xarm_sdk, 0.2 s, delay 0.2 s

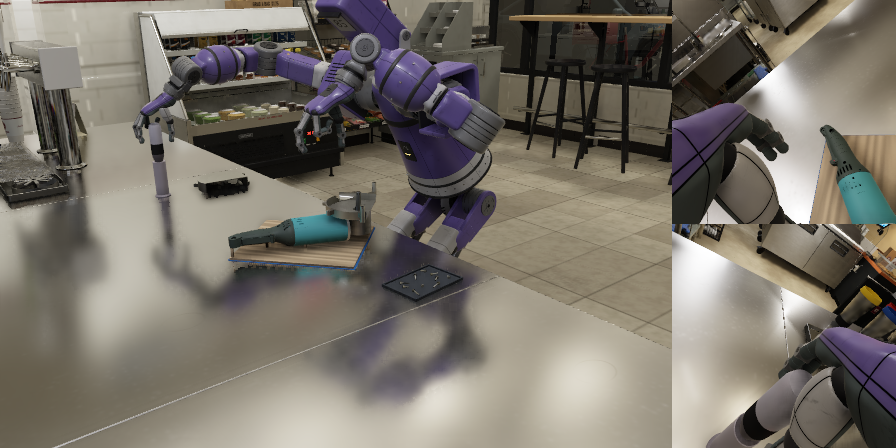R 639 -462 182, 3 -1 -100, 92 -40 3, 70, tips 15 4 125, 23 89 126, 6 89 125, -10 40 66. L 508 229 260, 0 -1 -100, -98 18 0, 80, tips 15 1 124, 24 -94 126, 7 -95 125, -10 -40 66. Base. Camera 1288 1360 572, -55 -76 -34, -81 59 -2
right.set_servo_cartesian([638.9, -461.7, 181.7, 178.0, -0.2, 66.6])
right.set_gripper_position(621)
right.move_thumb(14.5, 4.0, 124.8)
right.move_index(23.3, 89.4, 125.7)
right.move_middle(6.0, 89.0, 125.4)
right.move_ring(-9.8, 40.3, 66.3)
left.set_servo_cartesian([507.6, 229.3, 259.8, -179.7, -0.4, -100.1])
left.set_gripper_position(711)
left.move_thumb(14.8, 0.8, 124.5)
left.move_index(23.9, -94.3, 125.6)
left.move_middle(6.7, -94.7, 125.5)
left.move_ring(-9.8, -40.4, 65.8)
base.move(0.0, 0.0, 0.0)

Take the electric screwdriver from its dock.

right.set_servo_cartesian([639.9, -459.8, 161.0, 177.9, -0.3, 66.7])
right.set_gripper_position(620)
right.move_thumb(14.6, 4.1, 124.8)
right.move_index(23.3, 89.5, 125.7)
right.move_middle(6.0, 89.1, 125.4)
right.move_ring(-9.8, 40.3, 66.4)
left.set_servo_cartesian([507.7, 229.4, 259.8, -179.7, -0.4, -100.1])
left.move_thumb(14.9, 1.2, 124.4)
left.move_index(23.9, -94.7, 125.6)
left.move_middle(6.7, -95.5, 125.3)
left.move_ring(-9.9, -40.3, 65.2)
